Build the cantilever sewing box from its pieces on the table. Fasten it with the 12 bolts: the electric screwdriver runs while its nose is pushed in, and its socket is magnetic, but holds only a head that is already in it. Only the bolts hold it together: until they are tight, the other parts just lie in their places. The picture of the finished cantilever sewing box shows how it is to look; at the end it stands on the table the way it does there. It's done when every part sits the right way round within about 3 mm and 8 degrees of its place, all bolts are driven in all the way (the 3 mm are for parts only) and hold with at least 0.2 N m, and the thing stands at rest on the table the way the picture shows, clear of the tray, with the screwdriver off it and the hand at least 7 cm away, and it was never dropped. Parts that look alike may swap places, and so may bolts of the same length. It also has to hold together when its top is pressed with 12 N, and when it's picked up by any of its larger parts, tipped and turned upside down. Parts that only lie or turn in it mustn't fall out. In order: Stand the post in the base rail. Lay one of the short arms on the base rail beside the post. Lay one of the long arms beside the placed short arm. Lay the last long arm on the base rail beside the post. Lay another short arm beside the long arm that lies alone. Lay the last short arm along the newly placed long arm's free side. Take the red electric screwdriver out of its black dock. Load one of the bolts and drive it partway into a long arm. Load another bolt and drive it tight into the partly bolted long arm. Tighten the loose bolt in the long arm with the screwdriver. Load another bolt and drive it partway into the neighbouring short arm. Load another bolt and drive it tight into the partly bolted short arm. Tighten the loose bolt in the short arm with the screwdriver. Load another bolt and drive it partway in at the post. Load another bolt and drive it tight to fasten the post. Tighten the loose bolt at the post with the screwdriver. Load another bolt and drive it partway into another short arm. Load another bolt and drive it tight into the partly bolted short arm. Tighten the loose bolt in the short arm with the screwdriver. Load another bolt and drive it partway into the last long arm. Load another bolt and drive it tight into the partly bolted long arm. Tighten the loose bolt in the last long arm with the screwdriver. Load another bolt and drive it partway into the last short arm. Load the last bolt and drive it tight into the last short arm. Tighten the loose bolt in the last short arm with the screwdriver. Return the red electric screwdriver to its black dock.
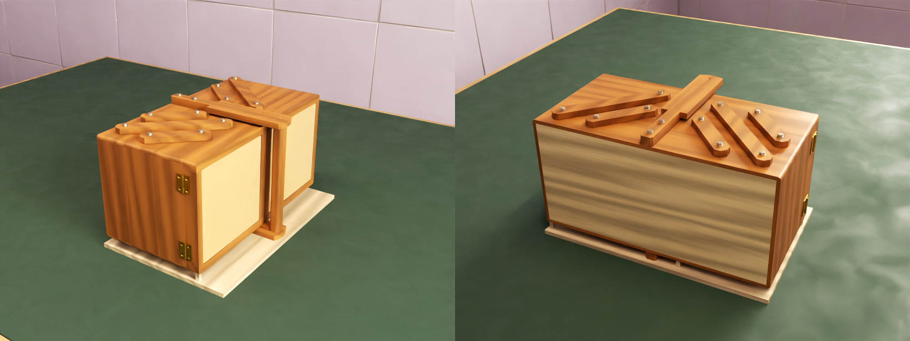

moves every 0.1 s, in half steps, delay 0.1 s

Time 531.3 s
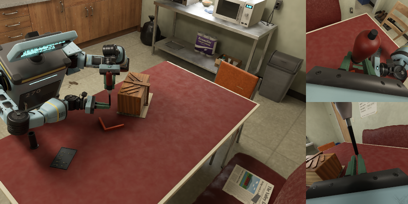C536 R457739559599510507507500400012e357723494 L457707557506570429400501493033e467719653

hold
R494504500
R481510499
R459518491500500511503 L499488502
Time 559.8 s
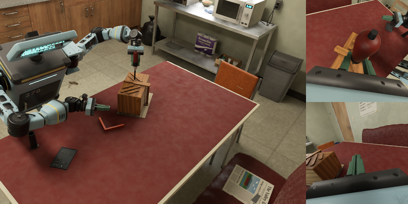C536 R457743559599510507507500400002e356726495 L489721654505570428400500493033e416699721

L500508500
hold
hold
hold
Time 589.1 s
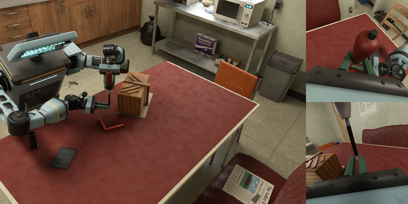C536 R457740560599510507507500400011e357724495 L457707557505570429400500493033e467721651

R457518488500500511503e478484479 L500488500
R442526474501500526500 L501474503
R432532455503502537494 L502462522
R430542437503502542500 L507456550
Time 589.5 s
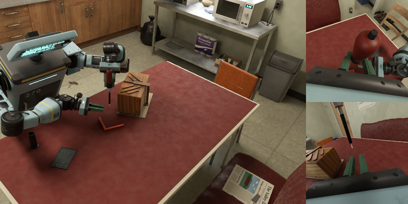C536 R449743557598519507507501400014e352721490 L457704558505570429400500493033e467719651

R431542429503502542500 L512456575
R429542428503502544500 L512470592
R429542428503504544500 L513482597
R429542426503504544500 L517488596
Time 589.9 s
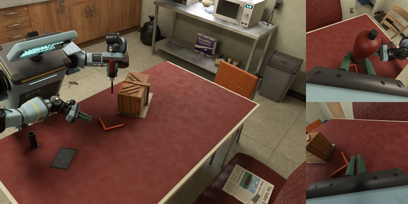C536 R431753540585552505503506400007e338709480 L460696575505570429400500493033e466716661

R432542425503504544500 L519494597
R435538424503504544500 L518498599
R445530436501504537500 L515502585
R459522450500504528500 L511502566
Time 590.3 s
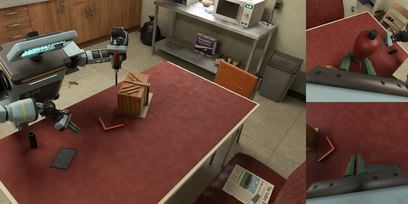C536 R417762524565576504498508400007e325697476 L464695596505570429400500493033e458716683

R466520459500502523500 L510504553
R465520461500502523500 L509504550e419436596
R460526453501504526500e485482501 L509504561e394412601
R454534442501506532500 L510504576
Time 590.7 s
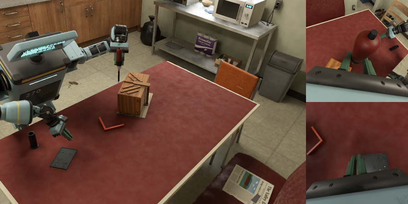C536 R409767515550586503494507400007e320691475 L466696608504571429400500493033e445707702

R449540432499506538500 L513506590
R443546429499506542500 L515510596
R444554432498506544500 L515516597
R452560441498506544500 L514524599
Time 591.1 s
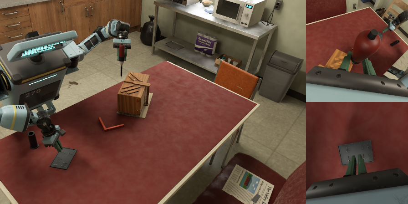C536 R397776500523597501488504401007e318691475 L468698628504570429400499493033e423696717

R462560458499506538500e532538501 L514534593
R479550477497504525500 L512548575500500500500e449512521
R492534493e515522499 L506552552
R499514497499500502500 L503546527
